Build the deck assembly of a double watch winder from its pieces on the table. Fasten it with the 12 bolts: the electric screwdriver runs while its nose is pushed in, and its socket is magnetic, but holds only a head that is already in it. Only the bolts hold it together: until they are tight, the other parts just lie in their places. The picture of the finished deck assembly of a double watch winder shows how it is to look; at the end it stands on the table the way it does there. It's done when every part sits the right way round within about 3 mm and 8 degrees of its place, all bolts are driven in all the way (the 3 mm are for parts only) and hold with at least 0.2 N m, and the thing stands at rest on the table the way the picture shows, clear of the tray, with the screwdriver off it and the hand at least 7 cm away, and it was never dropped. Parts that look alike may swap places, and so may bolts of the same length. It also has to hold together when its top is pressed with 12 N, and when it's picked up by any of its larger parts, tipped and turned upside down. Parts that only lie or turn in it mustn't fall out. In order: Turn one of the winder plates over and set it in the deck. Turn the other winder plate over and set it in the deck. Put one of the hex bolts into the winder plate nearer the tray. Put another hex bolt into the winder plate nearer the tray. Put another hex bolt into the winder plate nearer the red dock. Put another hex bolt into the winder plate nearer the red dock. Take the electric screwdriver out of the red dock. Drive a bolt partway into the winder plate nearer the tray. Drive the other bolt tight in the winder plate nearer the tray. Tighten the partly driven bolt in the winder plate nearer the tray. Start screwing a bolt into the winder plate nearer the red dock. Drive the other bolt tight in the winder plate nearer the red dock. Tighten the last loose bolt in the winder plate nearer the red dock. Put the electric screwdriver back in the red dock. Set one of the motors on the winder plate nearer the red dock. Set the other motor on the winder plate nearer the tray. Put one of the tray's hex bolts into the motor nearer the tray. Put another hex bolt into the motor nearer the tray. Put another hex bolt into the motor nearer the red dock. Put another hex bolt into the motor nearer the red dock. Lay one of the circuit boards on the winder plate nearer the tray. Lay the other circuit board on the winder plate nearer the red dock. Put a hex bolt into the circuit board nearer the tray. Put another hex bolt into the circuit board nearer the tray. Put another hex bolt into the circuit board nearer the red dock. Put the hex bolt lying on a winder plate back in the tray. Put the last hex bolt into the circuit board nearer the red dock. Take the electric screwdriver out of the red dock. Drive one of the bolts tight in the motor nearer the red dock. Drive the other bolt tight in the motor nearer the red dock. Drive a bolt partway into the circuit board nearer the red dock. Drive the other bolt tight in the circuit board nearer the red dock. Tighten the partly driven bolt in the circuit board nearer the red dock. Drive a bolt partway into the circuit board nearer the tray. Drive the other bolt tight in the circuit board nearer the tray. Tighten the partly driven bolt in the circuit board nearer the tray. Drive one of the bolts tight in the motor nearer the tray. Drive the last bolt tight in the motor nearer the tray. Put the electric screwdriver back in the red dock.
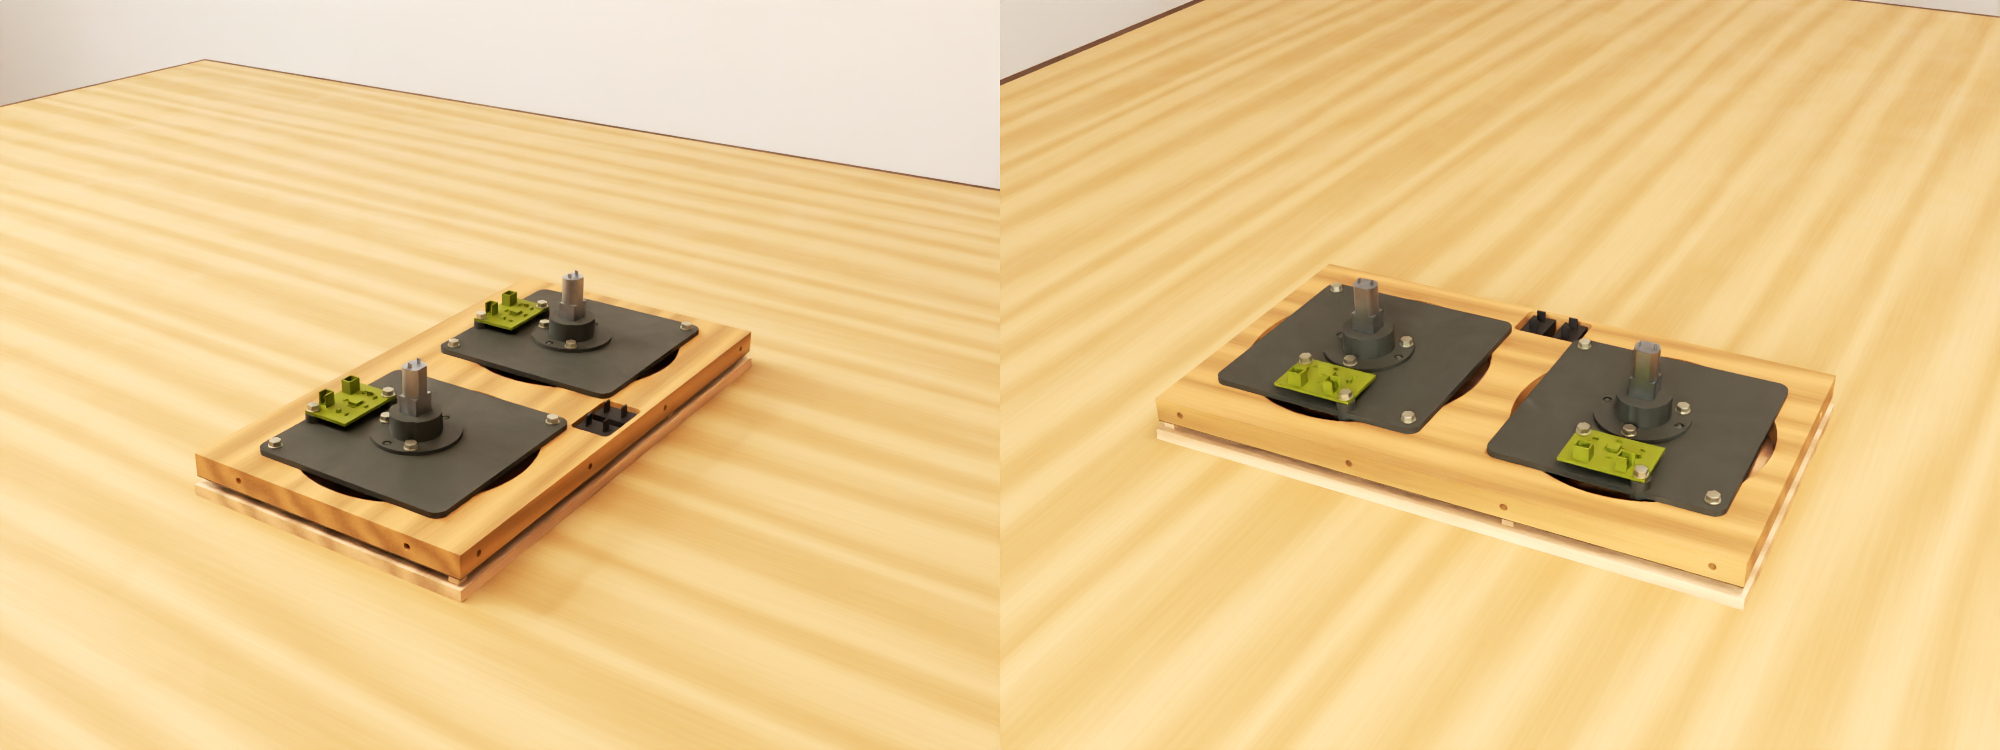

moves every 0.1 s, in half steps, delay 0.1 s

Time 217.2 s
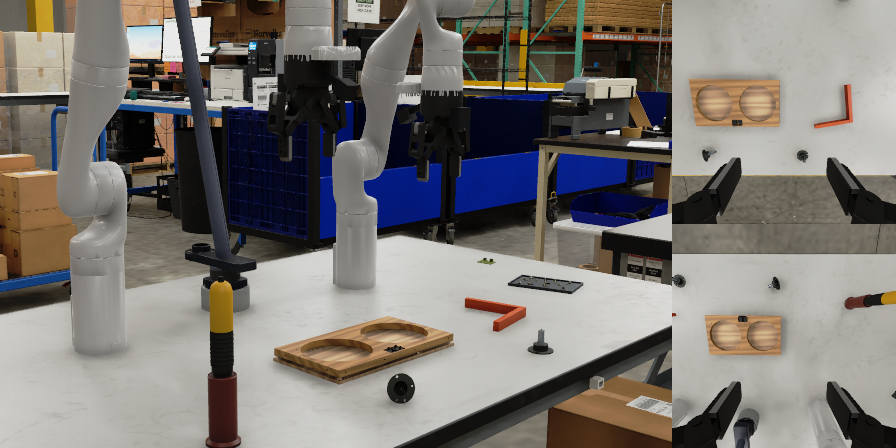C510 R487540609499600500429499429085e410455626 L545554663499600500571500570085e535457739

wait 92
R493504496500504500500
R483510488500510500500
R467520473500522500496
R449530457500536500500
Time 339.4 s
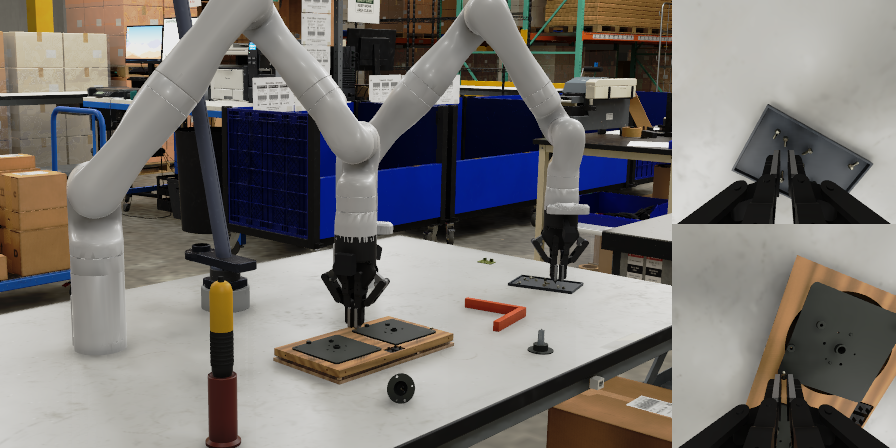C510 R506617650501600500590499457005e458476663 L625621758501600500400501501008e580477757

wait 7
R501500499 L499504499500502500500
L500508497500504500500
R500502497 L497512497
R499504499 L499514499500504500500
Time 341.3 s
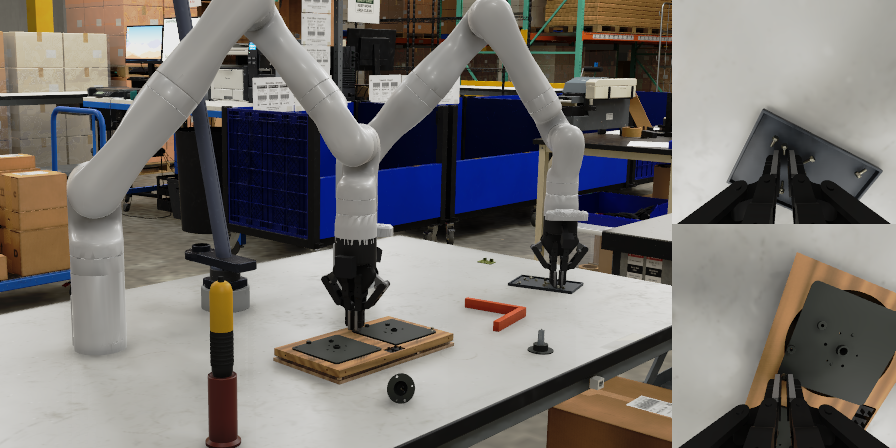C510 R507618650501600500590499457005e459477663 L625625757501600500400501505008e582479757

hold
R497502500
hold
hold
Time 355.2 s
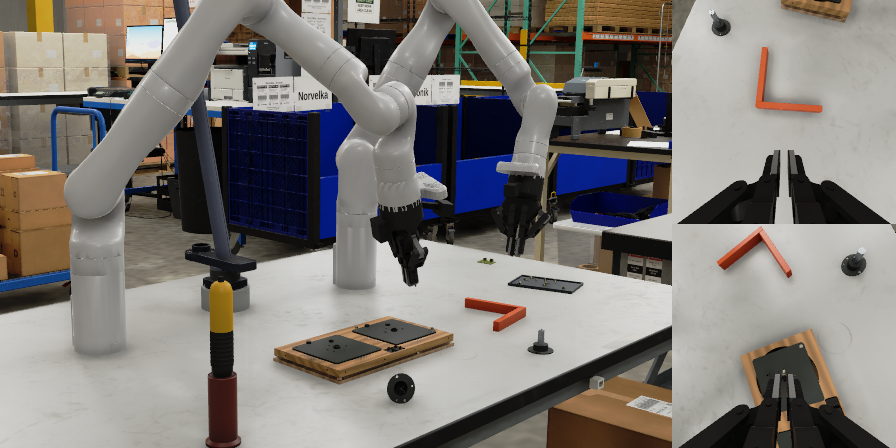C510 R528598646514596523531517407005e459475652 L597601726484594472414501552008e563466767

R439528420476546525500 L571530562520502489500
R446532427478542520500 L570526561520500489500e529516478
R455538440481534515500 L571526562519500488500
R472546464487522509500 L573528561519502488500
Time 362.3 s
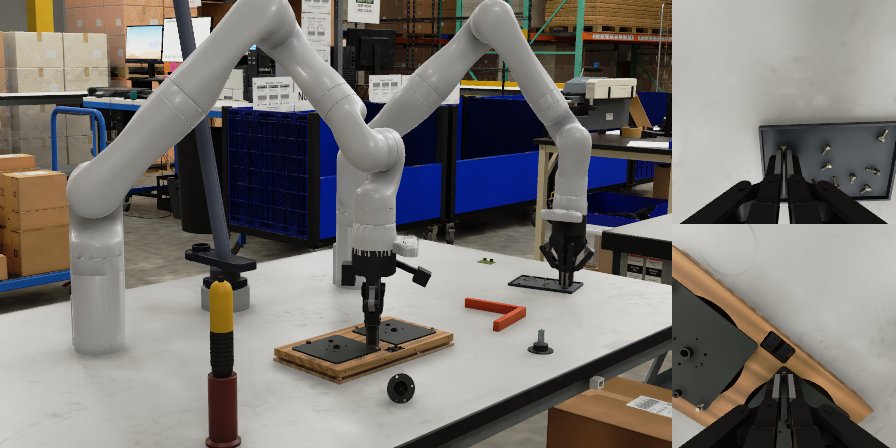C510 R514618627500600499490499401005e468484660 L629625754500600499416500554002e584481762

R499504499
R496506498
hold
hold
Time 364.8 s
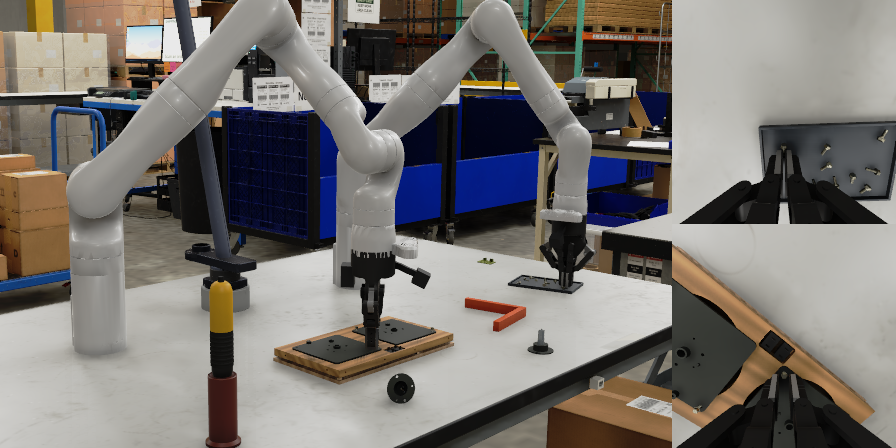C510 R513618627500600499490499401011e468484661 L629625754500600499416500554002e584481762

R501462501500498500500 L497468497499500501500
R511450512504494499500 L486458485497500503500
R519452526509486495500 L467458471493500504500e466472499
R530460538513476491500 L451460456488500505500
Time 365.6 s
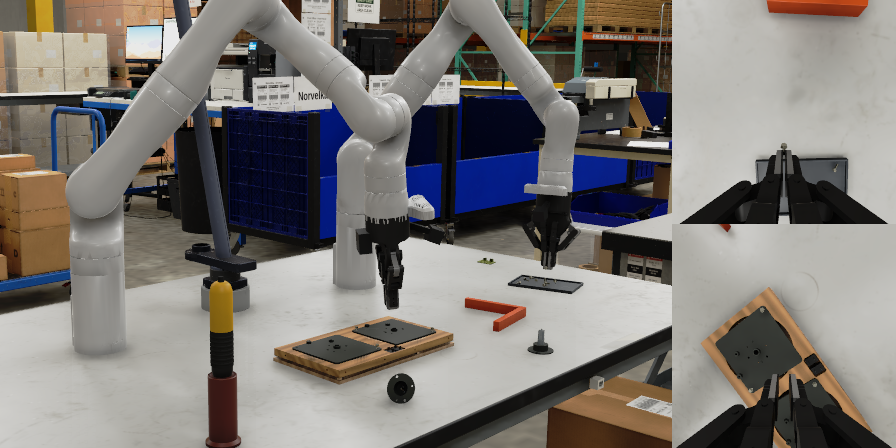C510 R524603641510598515522513403011e460476654 L612609739492599487415500553002e570470764

R547474560518464478500 L426472435483498511500
R547474560516464477500 L425474434483498511500
R545472560516464477500 L426476435483498511500
R543472561515466475500 L429476435483498511500
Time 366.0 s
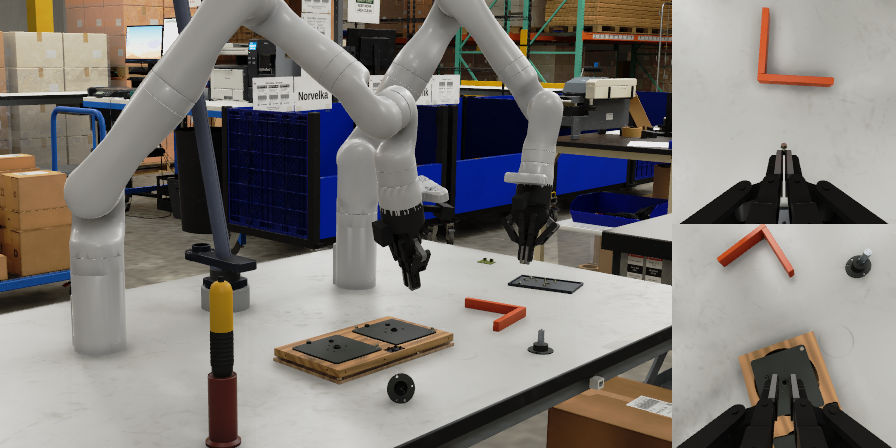C510 R535596656520592533552518417011e460475647 L594603723485595473415501552002e563466765

R544472562514466474500 L430476434481500512500
R546472564514466471500 L429476432480500511500
R546472561514468471500 L429474432481498509500e480490502
R543476561511470471500 L429478432483498511500
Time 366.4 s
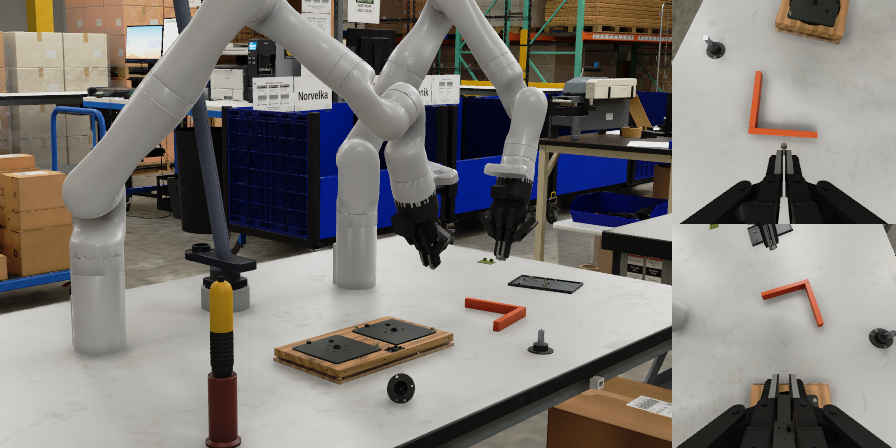C510 R545590669529584547574512434011e461476641 L579598709478590461414501551002e558463766

R542476562510470469500 L427482434483500511500
R539484557509474472500 L429486438483498511500
R534498548508482479500 L434486441483498511500
R528512539505490487500 L448490453486498508500
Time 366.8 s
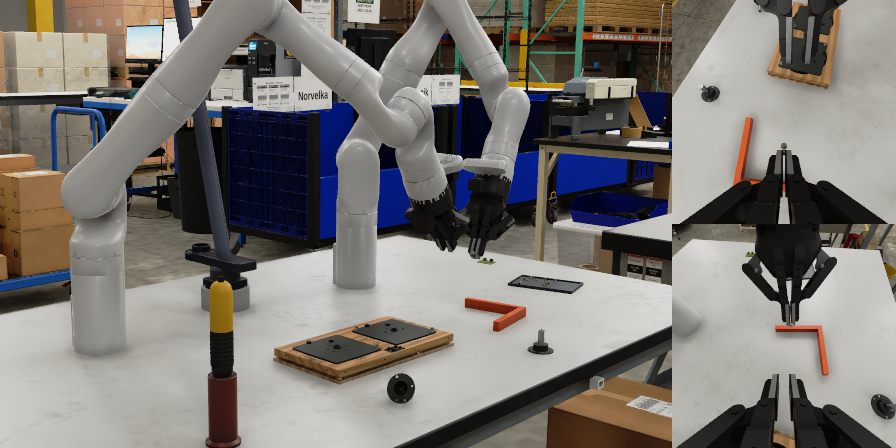C510 R553588680534576556585501447011e464479637 L565595697472583452414500551002e557463767

R519518529503496494500 L470494471491500505500
R511520517 L486496485
R505512512
R503506506 L499500499499500501500
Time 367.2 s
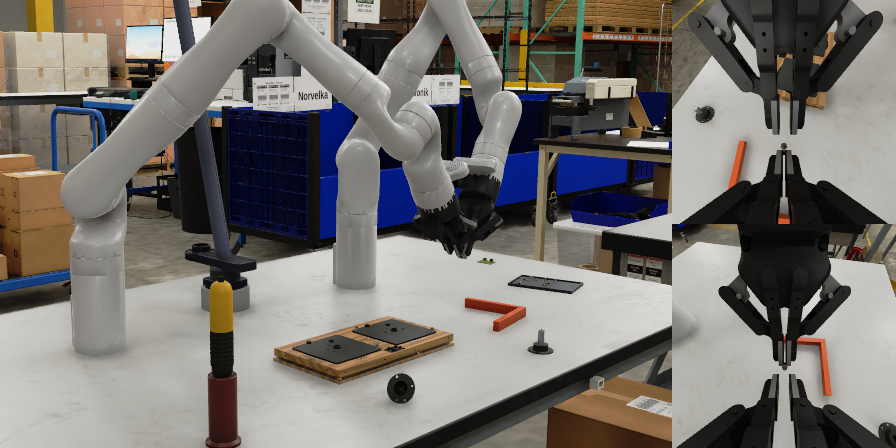C510 R556591684534574557586500449011e467482638 L561594693470581449414500551002e558463767

hold
hold
hold
hold
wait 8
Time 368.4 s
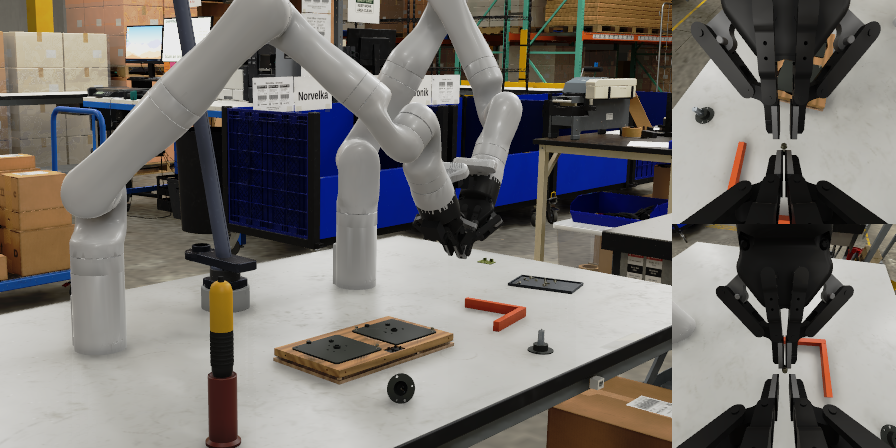C510 R556591684534574557586500449011e467482638 L561594693470581449414500551002e559464767

hold
R501500501
R503502503
R504506507
R503508509
R503506509
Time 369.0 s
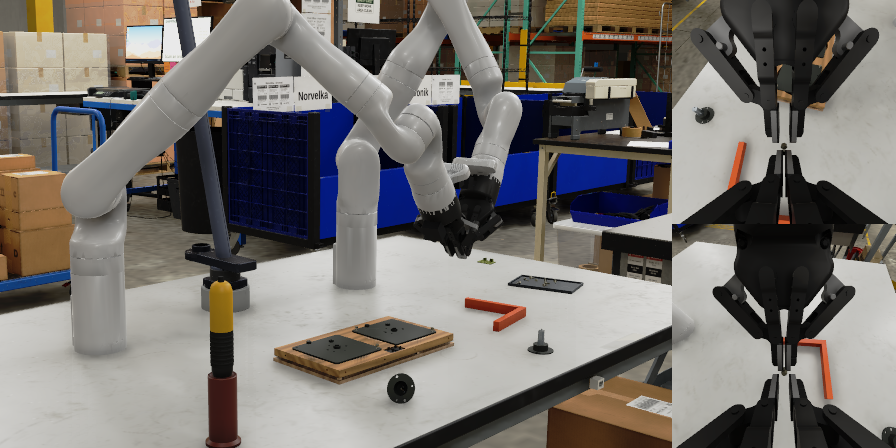C510 R556592686534574557586500449011e468483638 L561594693470581449414500551002e559464767

R504506504
hold
hold
R500500500
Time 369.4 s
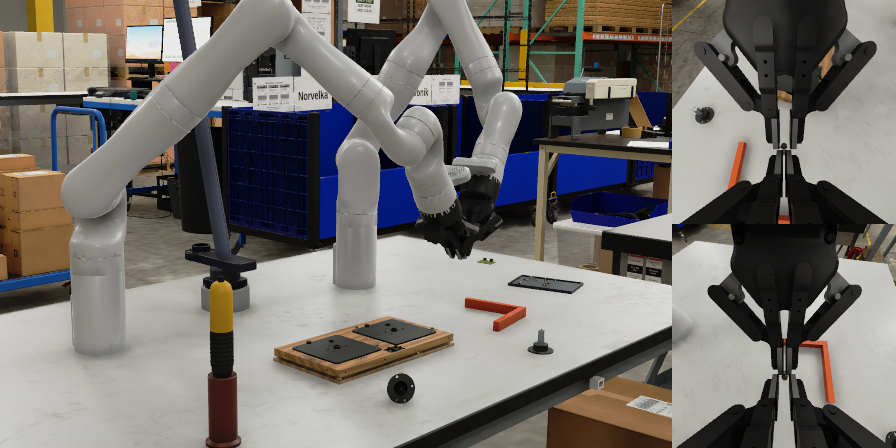C510 R557593686534574557586500449011e469484639 L561594693470581449414500551002e559464767

hold
hold
R500500500500500500489
hold
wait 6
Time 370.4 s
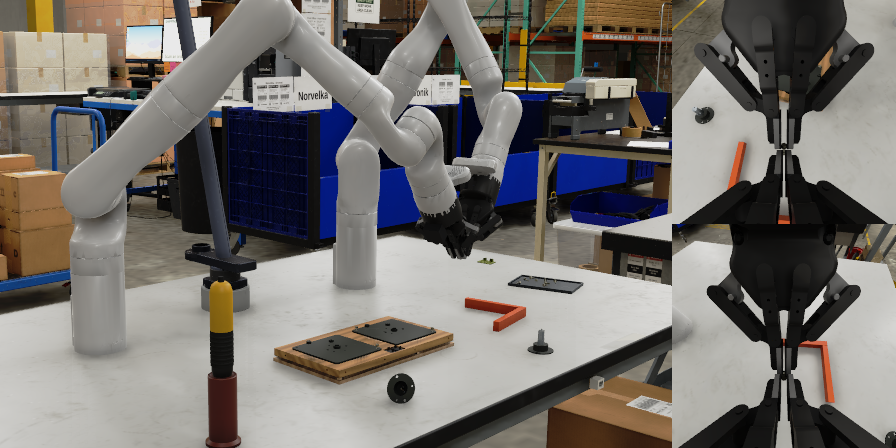C510 R557593686535574557586500449006e469484639 L561594693470581449414500551002e559464767

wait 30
L500500500500500500514
L500500500500500500503
hold
R500498497 L500498500
R497494494 L501498501
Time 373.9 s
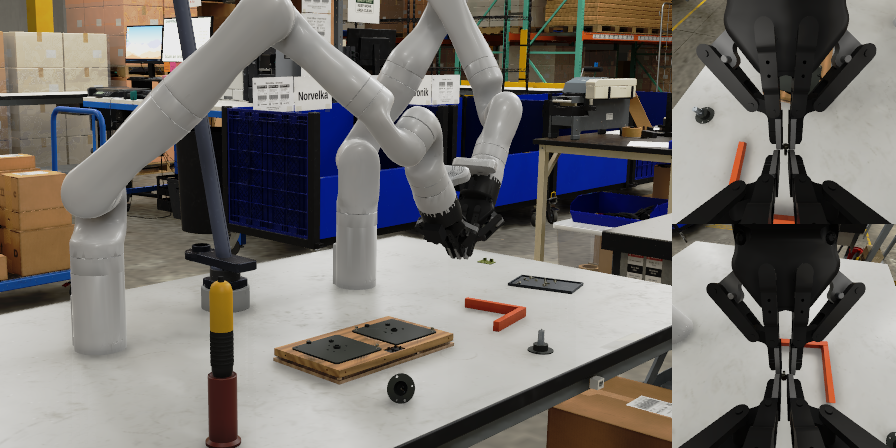C510 R557593686534574557586500449006e469484639 L561594693470581449414500551008e559464767

R495488488 L505494509
R491482481499498499500 L508492514
R478480471494492497500 L511488520
R465484462486484494500 L512486522
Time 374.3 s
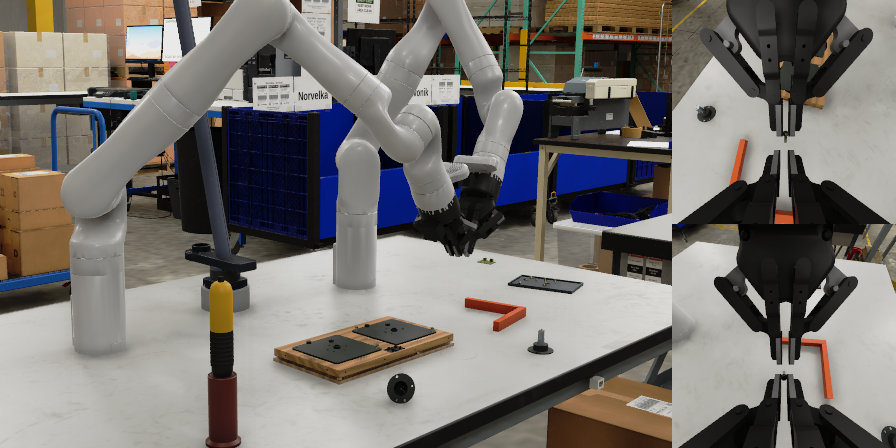C510 R555590683534574557587498450006e466481637 L562593695470581449414500551008e557463769

R445496453476472489500 L512486519
R431508444469462485500 L508490514
R424516439465456483500 L505494509500500500500
R421522442464452485500
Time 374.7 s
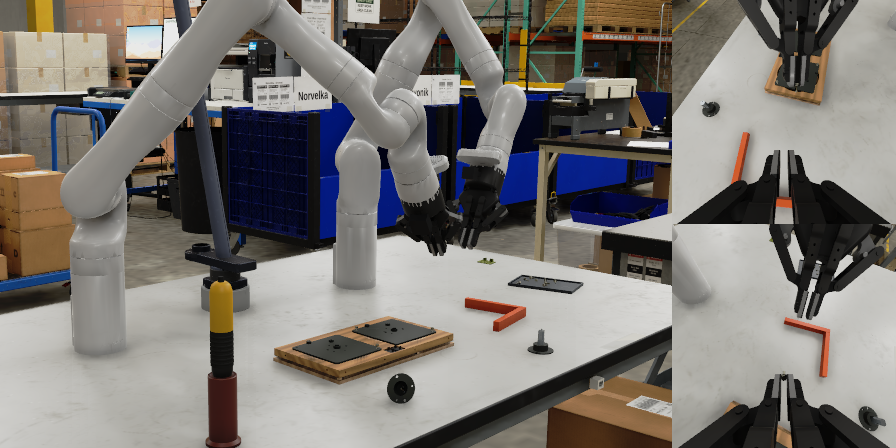C510 R542590672530581550594482472006e458474635 L564590699470581449414500551008e554461770

R420522443464450487500
R422520439465450489500
R422520436466448490500
R420522438468446495500
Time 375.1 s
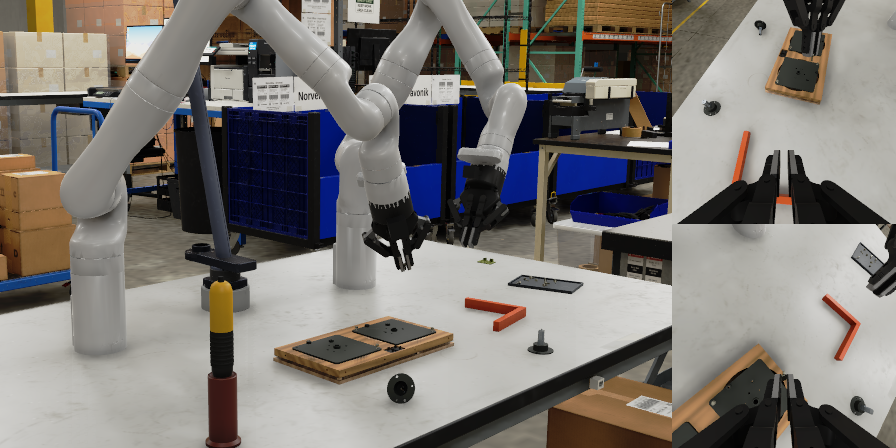C510 R526595659522590538594470514006e449469634 L565590699470581449414500551008e554462770

R423522441469446496500
R424520439469446496500
R422520439470446498500
R420520441473444500500
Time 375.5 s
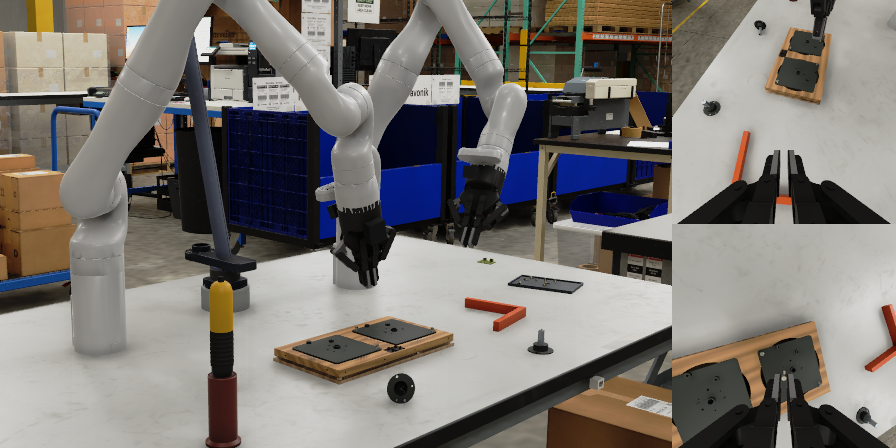C510 R509599646514596524579475556006e443465634 L565590699470581449414500551008e554462770

R420518441473442503500
R420518438474444505500
R426520441476448506500
R434524447480452508500e493496507
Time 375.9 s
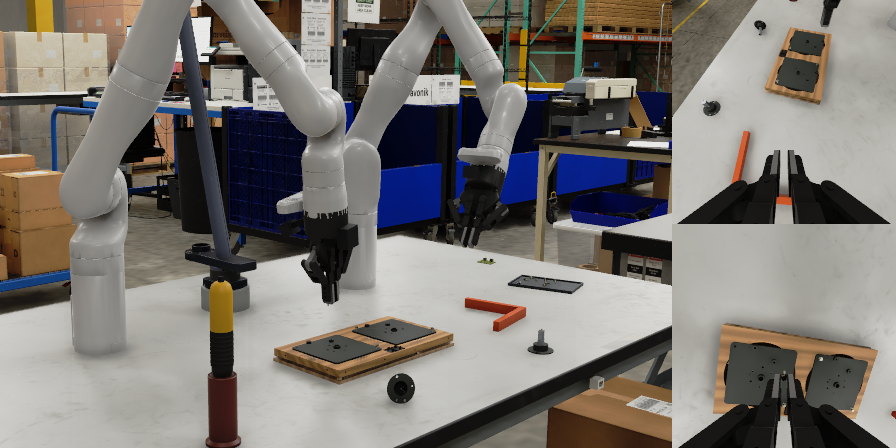C510 R492603633505599510548489587006e438462633 L565590699470581449414500551008e554462770

R452534463486464505500
R472546479493480504500
R489546491496492504500
R497536497
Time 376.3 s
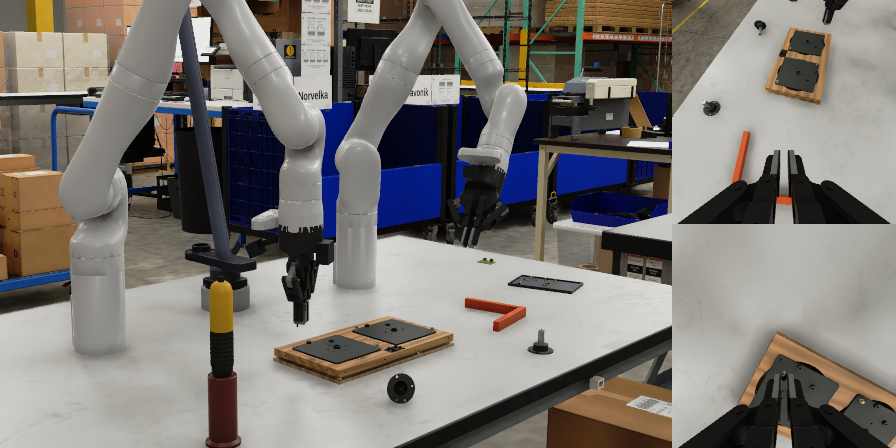C510 R483611626500600502528498596006e443465632 L565590699470581449414500551008e554462770

R500524500499498499500
R501514499
hold
hold
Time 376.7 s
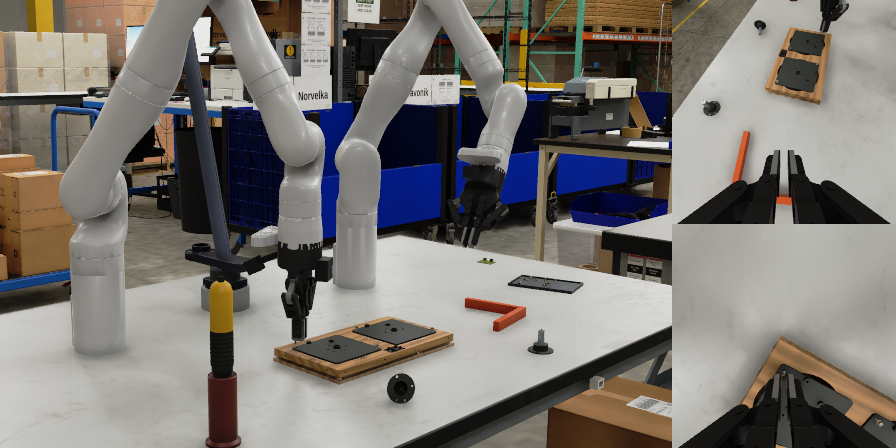C510 R483616626500600501527499596006e445467632 L565590699470581449414500551008e554461770

hold
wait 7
R500502500
R503504500
R503506500
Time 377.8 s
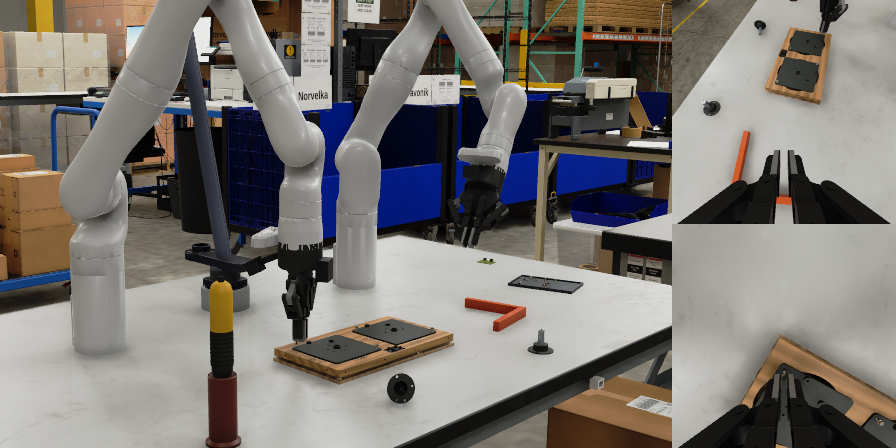C510 R484616626500600501527499596006e446467632 L565590699470581449414500551008e554462770

R503504500
R500504500
R500504500
hold
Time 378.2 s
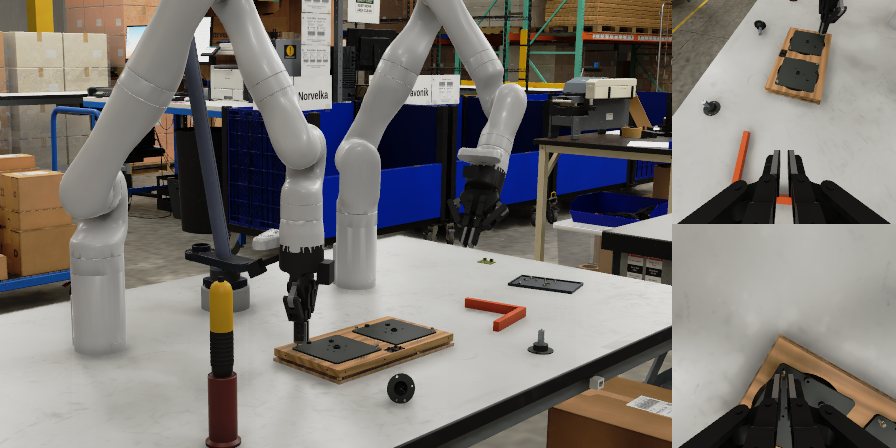C510 R484617626500600501527499596006e447467632 L565590699470581449414500551008e554462770

R500502500
R500504500
hold
hold
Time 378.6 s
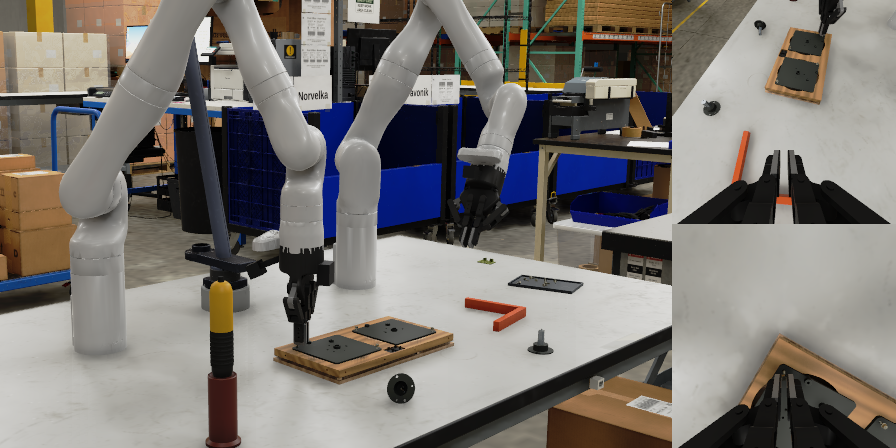C510 R484617626500600501527499596006e447467632 L565590699470581449414500551008e554462770

R499504501
hold
hold
hold
hold
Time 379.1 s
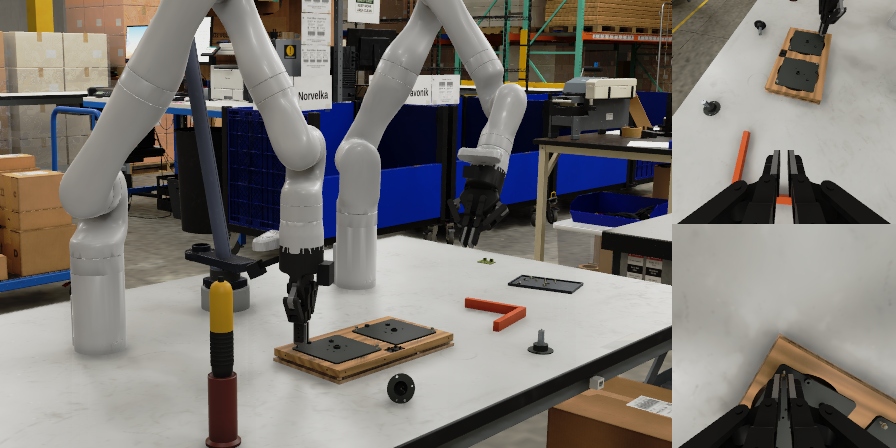C510 R484617626500600501527499596006e447467632 L565590699470581449414500551008e554462770

hold
hold
R500500500
R499498499
R499496499
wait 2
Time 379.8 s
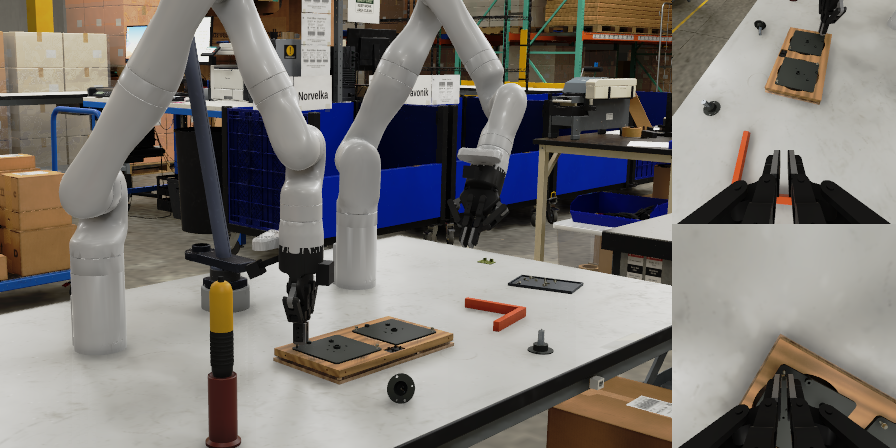C510 R484617625500600501527499596006e446467632 L565590699470581449414500551008e554462770

hold
R500502500
R500504500
R500504500
R500504500
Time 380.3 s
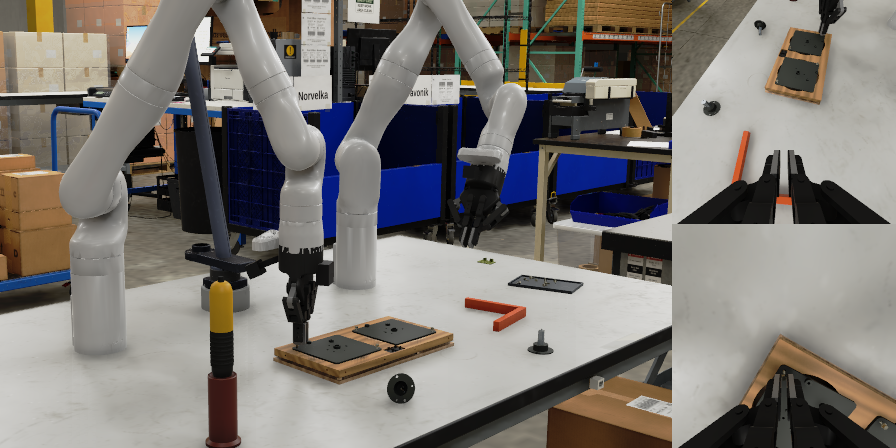C510 R484617625500600501527499596006e447467632 L565590699470581449414500551008e554462770

R500504500
hold
hold
hold
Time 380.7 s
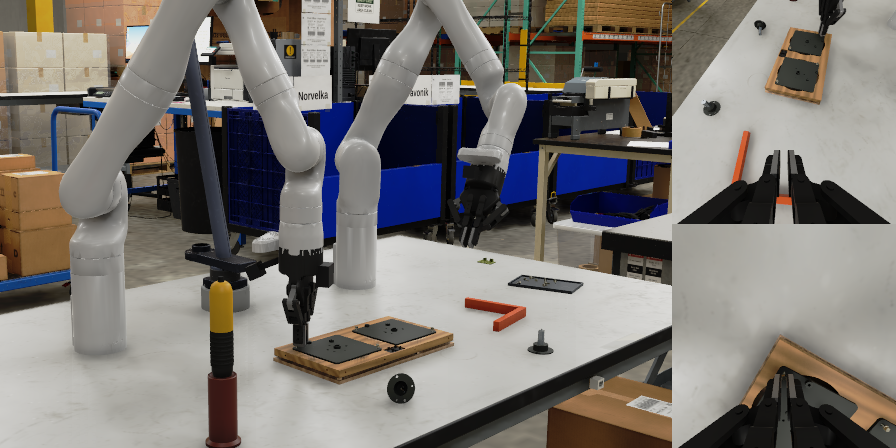C510 R484618625500600501527499596006e447468632 L565590699470581449414500551008e554462770

hold
hold
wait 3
R500502500
R500504500
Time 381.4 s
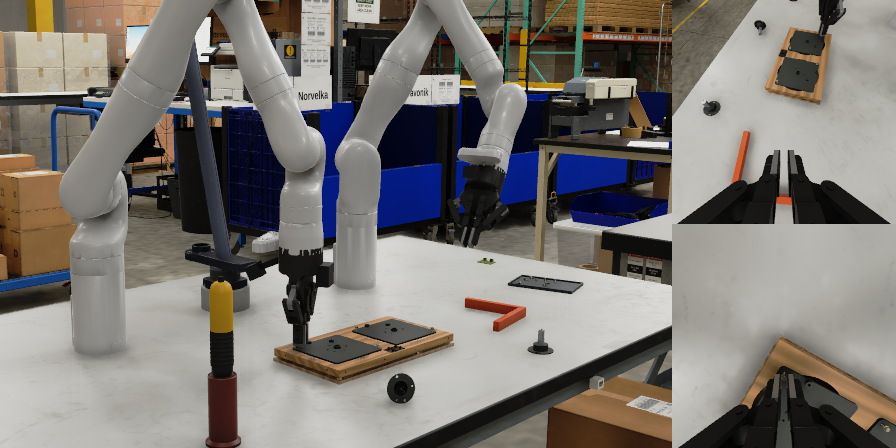C510 R484618625500600501527499596006e447468632 L565590699470581449414500551008e554462770

hold
R500504500
hold
hold
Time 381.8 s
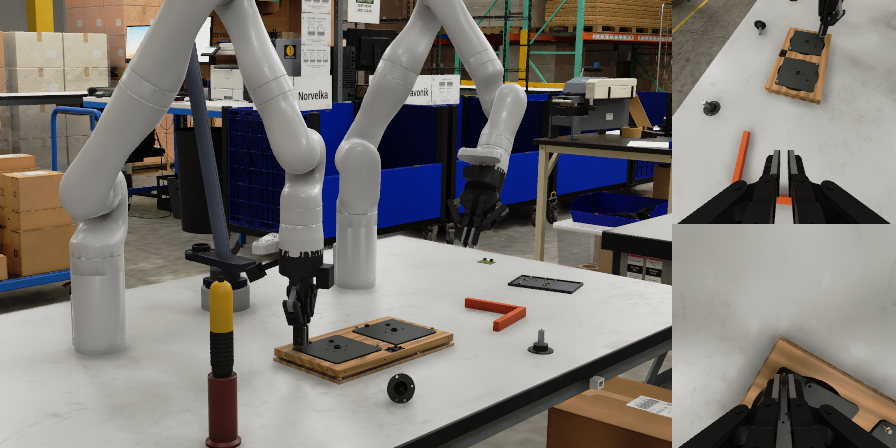C510 R484618625500600501527499596006e448468631 L565590699470581449414500551008e554462770

R500502500
hold
R499504501
hold
hold
R497504500
hold
hold
hold
R500502500
hold
R500502500
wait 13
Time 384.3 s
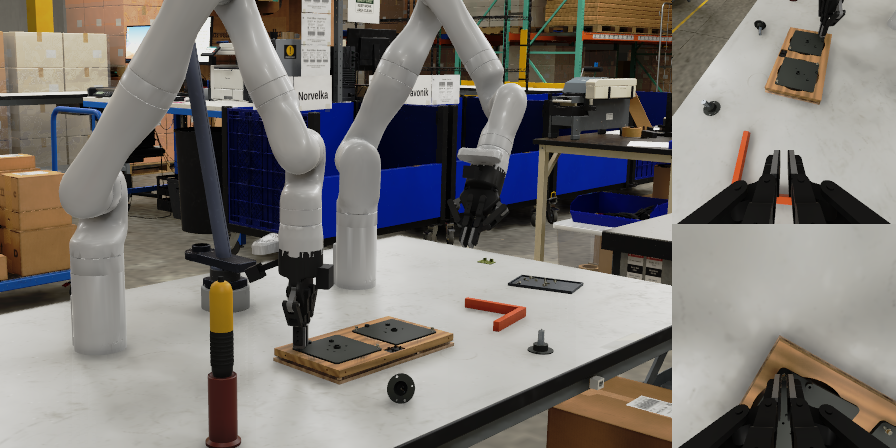C510 R484619626500600501527499596006e448468631 L565590699470581449414500551008e554462770

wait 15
R500500500500500500514
R500500500500500500505
hold
R500502500
hold
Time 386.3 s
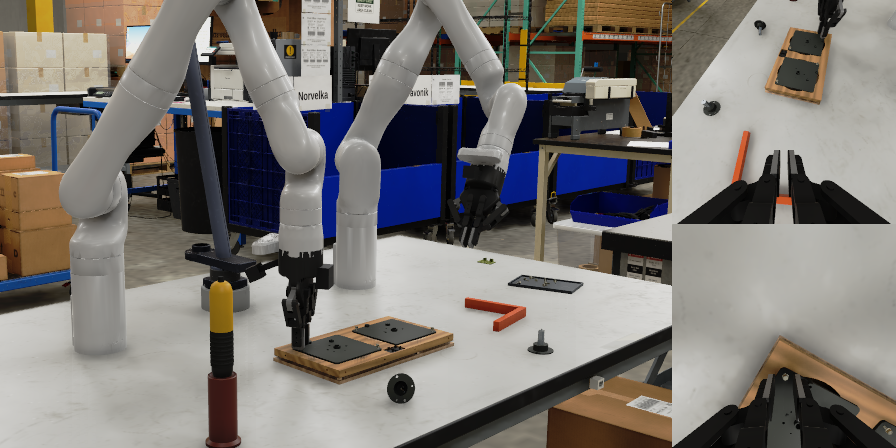C510 R484619625500600501527499596010e448468631 L565590699470581449414500551008e554462770

hold
hold
R500496500
R500492500
